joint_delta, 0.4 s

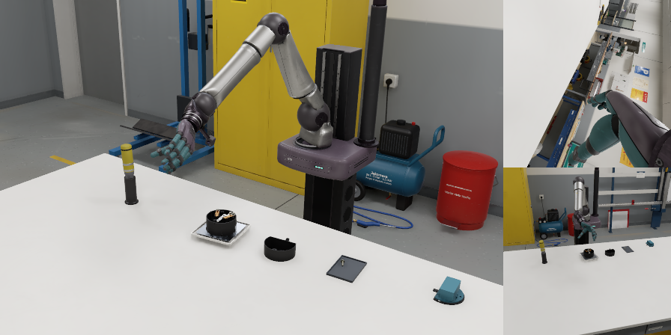R joints 28 29 14 97 -76 -26 -18, 702 -106 289, 81 -38 -45, 42 91 -2, 96, tips 15 -12 123, 21 105 124, 4 106 126, -13 107 122, -28 102 103. Torso joints 635. Base. Camera 1727 956 880, -74 -55 -38, -60 80 1

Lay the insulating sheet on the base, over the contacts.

R397502516444313553758500t501500500i500500500m500500500r500500500l499502498 B500500500
